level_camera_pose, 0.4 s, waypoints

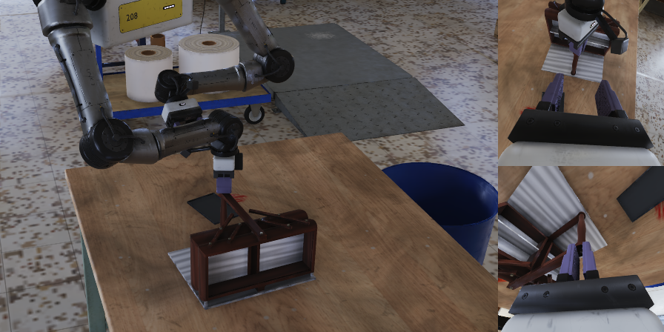R -43 992 1773, 0 100 -1, -1 1 100, 10. L -133 906 1905, 43 50 -75, -87 0 -50, 54. Base. Camera 1174, 1 46 89, 100 -2 0
R489748693500600499499501600010 L467726726543550425413500450054 B500500500

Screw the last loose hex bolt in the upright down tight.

R489748693501600500418500558010
